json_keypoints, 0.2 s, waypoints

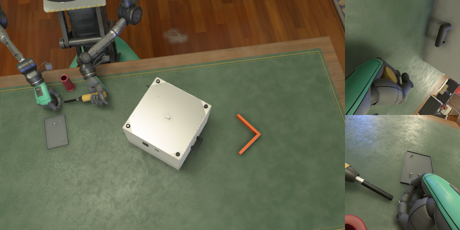R 470 -125 3, 3 40 -91, 100 -7 0, 0, tips 18 41 106, 19 54 107, 7 44 66, -10 42 58, -21 40 53. L 546 74 82, 99 -1 17, -16 -36 92, 0, tips 36 -63 103, 20 -36 70, 5 -34 70, -9 -33 63, -22 -32 60. Base. Camera 1095 311 1296, -36 5 -93, 14 99 0
{"right": {"points": [466.1, -172.9, 112.6, 460.2, -123.8, 2.9, 480.2, -125.3, 2.9], "thumb": [18.3, 41.1, 105.7], "index": [18.9, 54.1, 107.4], "middle": [6.6, 44.4, 66.0], "ring": [-10.0, 41.6, 58.4], "little": [-21.3, 40.4, 52.9]}, "left": {"points": [427.6, 74.8, 61.4, 544.2, 70.0, 91.0, 547.5, 77.2, 72.6], "thumb": [35.9, -63.1, 102.5], "index": [19.6, -35.5, 70.1], "middle": [5.2, -34.4, 69.6], "ring": [-9.2, -32.9, 62.8], "little": [-21.9, -31.7, 59.5]}, "base": [0.0, 0.0, 0.000]}

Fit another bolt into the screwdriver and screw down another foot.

{"right": {"points": [467.0, -172.7, 108.1, 459.9, -123.2, -1.4, 480.3, -124.6, -1.5], "thumb": [18.4, 43.2, 104.2], "index": [18.7, 52.3, 106.6], "middle": [6.5, 44.5, 65.4], "ring": [-10.1, 41.5, 58.2], "little": [-21.2, 41.3, 52.3]}, "left": {"points": [427.4, 74.3, 59.7, 544.2, 69.5, 88.3, 547.3, 76.5, 69.9], "thumb": [34.6, -65.2, 101.5], "index": [20.7, -43.6, 56.2], "middle": [4.9, -44.4, 60.6], "ring": [-9.7, -41.9, 54.6], "little": [-21.6, -41.6, 48.6]}, "base": [0.0, -0.2, 0.000]}
